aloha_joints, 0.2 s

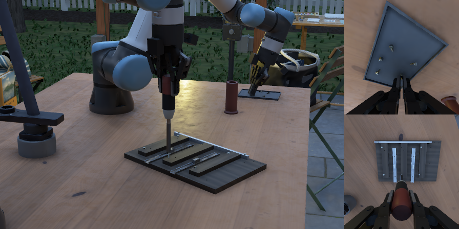R joints 38 3 107 111 90 -22, 367 -7 976, 1 2 -100, 87 -50 0, 31. L joints -43 28 102 110 96 164, 507 687 792, -32 -15 -93, 44 -90 0, 4. Camera 687 -1263 1324, -23 92 -31, 97 24 0
[-0.750, 0.481, 1.782, 1.913, 1.673, 2.862, 0.05, 0.666, 0.055, 1.863, 1.940, 1.567, -0.385, 0.37]

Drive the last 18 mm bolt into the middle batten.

[-0.768, 0.414, 1.908, 2.125, 1.635, 2.833, 0.08, 0.665, 0.056, 1.864, 1.940, 1.565, -0.386, 0.12]
